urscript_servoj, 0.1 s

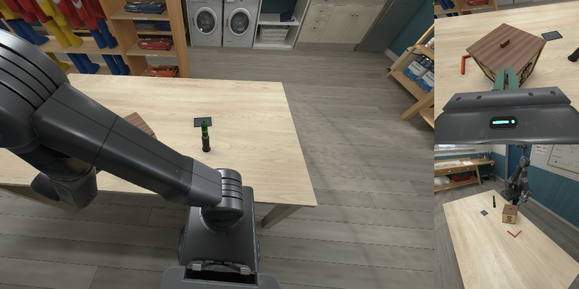R joints -94 44 106 -70 65 -33, 240 458 211, 85 1 -53, 0 -100 -1, 6. Torso joints 470. Base. Camera -97 7 742, 59 4 -80, 7 -100 0
servoj([-1.6396, 0.7661, 1.8475, -1.2256, 1.1275, -0.5743])
rq_move(241)
set_torso([0.470])
set_base([0.000, 0.000, 0.0000])

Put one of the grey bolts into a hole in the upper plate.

servoj([-1.6362, 0.7712, 1.8477, -1.2298, 1.1241, -0.5695])
rq_move(255)
